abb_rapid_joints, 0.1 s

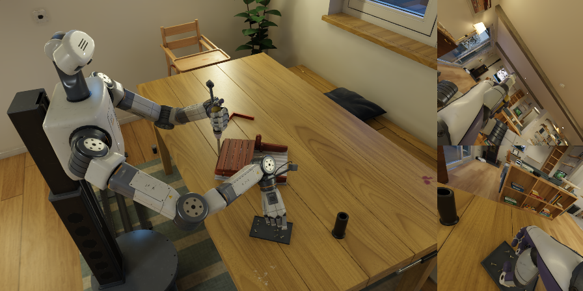R joints 58 31 -63 68 26 -104 130, 650 -344 58, 20 -3 -98, -15 -99 0, 21, tips 17 22 106, 17 73 107, 6 44 74, -10 40 66, -22 39 59. L joints 43 11 -42 95 129 -45 18, 445 -129 414, -70 -67 24, -71 66 -24, 0, tips 67 -95 79, 22 -50 88, 5 -46 83, -11 -42 79, -29 -46 75. Torso joints 681. Base. Camera 323 -1036 1037, 13 77 -63, 97 -23 -7
T_ROB_R: MoveAbsJ [57.6,30.6,-62.7,68.1,25.5,-103.6,130.3], vmax, fine, tool0;
T_ROB_R: g_MoveTo 21.4;
T_ROB_R: Set_thumb [16.9,21.7,106.5];
T_ROB_R: Set_index [16.6,72.6,107.3];
T_ROB_R: Set_middle [6.0,43.6,74.3];
T_ROB_R: Set_ring [-9.7,40.2,65.8];
T_ROB_R: Set_little [-21.6,39.4,59.3];
T_ROB_L: MoveAbsJ [43.3,11.0,-41.8,95.2,129.4,-44.8,18.5], vmax, fine, tool0;
T_ROB_L: g_MoveTo 0.0;
T_ROB_L: Set_thumb [66.6,-94.8,79.5];
T_ROB_L: Set_index [21.8,-49.8,87.5];
T_ROB_L: Set_middle [5.0,-45.6,83.4];
T_ROB_L: Set_ring [-11.3,-42.4,79.3];
T_ROB_L: Set_little [-28.8,-46.0,75.4];
Set_torso [681.2];
Set_base [0.0,0.0,0.0];

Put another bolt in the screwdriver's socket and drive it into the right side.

T_ROB_R: g_MoveTo 21.1;
T_ROB_R: Set_thumb [16.9,21.5,106.5];
T_ROB_R: Set_index [17.0,72.1,107.1];
T_ROB_R: Set_middle [6.6,44.1,73.7];
T_ROB_R: Set_ring [-9.7,40.2,65.9];
T_ROB_R: Set_little [-21.3,39.6,58.5];
T_ROB_L: MoveAbsJ [43.5,11.1,-41.9,95.3,129.3,-44.7,18.6], vmax, fine, tool0;
T_ROB_L: Set_thumb [64.7,-95.4,80.1];
T_ROB_L: Set_index [21.8,-48.4,83.3];
T_ROB_L: Set_middle [5.0,-45.8,79.1];
T_ROB_L: Set_ring [-11.4,-42.2,75.7];
T_ROB_L: Set_little [-28.9,-45.5,73.7];
Set_base [0.0,-0.2,0.0];
